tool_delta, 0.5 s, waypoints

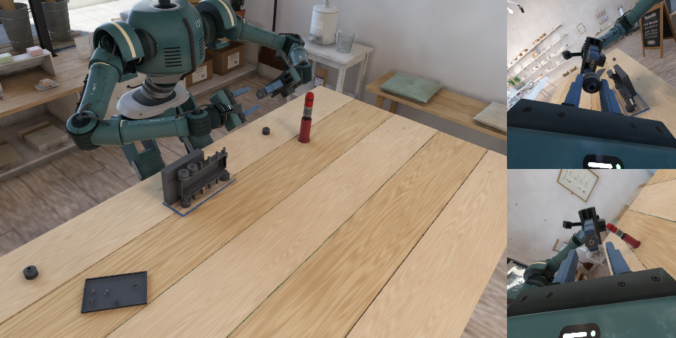R 15 571 1119, 65 1 76, 53 71 -47, 50. L 57 572 1169, -66 1 -75, -53 71 47, 29. Base. Camera 850, 3 60 80, 100 -4 0

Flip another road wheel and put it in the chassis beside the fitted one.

R500500509500501500501 L502501510501501499491 B500500500
